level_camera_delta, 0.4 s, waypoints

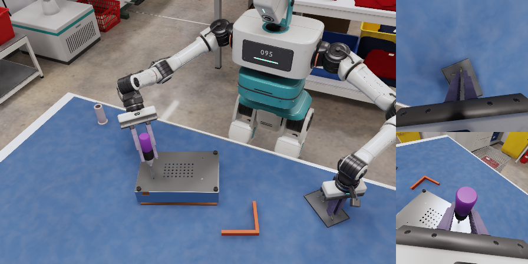R -212 883 790, 24 71 -66, -94 0 -34, 36. L 428 1072 673, 0 100 5, -99 1 -13, 10. Base. Camera 1111, -3 70 72, 100 5 0

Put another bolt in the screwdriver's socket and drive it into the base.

R501500499501499501464 L501509501500501500501 B500500500
